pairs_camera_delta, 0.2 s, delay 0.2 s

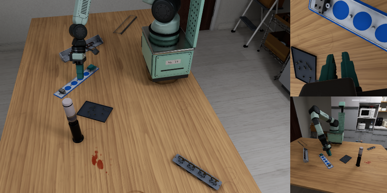R -334 -107 1228, -4 94 35, -4 -35 94, 13. Camera 859, 2 -72 -70

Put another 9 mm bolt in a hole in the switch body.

position x=+9 y=+32 z=-37 rotation rx=-0.2 ry=-17.8 rz=-2.3
